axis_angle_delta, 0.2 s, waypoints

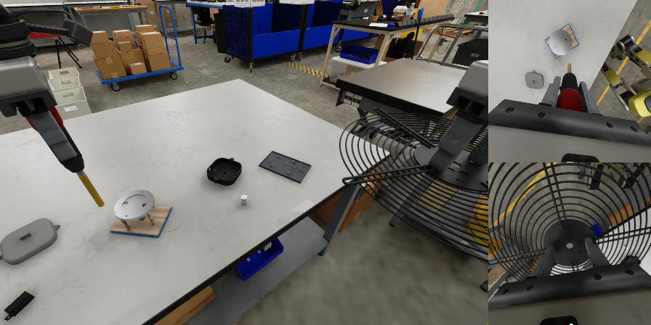R 353 -299 1045, -1 0 -100, -20 98 0, 57. L 384 270 1045, 0 0 -100, -76 -65 0, 35. Base. Head 0 40. Camera 125 0 1226, 77 0 -64, 0 -100 0

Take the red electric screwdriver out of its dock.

right position: 1.0 1.0 0.0; rotation: 0.16 -0.74 0.65 0.3; gripper: 6.8
left position: -1.0 1.0 0.0; rotation: -0.01 -0.23 0.97 0.3; gripper: 2.5
base: 0.1 0.0 4.2
head: -1.0 0.0
